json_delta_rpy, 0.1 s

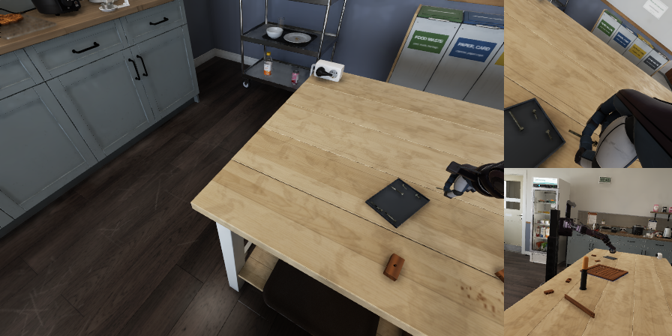R 614 -335 830, 6 12 -99, 95 -33 2, 0, tips 15 32 90, 16 43 92, 6 38 54, -8 36 48, -18 35 43. Base. Head 16 47. Camera 128 20 1307, 65 19 -73, 28 -96 0

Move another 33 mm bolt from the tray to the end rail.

{}
